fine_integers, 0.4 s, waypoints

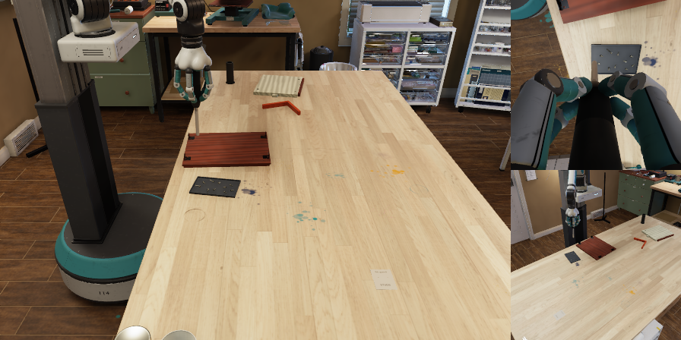R 480 -378 1047, 0 -1 -100, 47 -88 1, 25, tips 0 -20 146, 18 -6 146, 12 16 146, -13 18 146, -21 -8 146. Base. Camera 685 -1571 1505, -2 86 -52, 100 2 0
47987,-37795,104685,30424,7532,6,2542,0,-2041,14597,1761,-584,14604,1177,1577,14563,-1331,1756,14622,-2134,-759,14591,0,0,0

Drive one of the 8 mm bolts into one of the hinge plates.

48386,-38190,104486,30476,7545,-58,1079,-100,660,12809,-1816,427,11619,-721,-1126,12212,770,-1344,11822,1376,234,11988,200,-149,-2
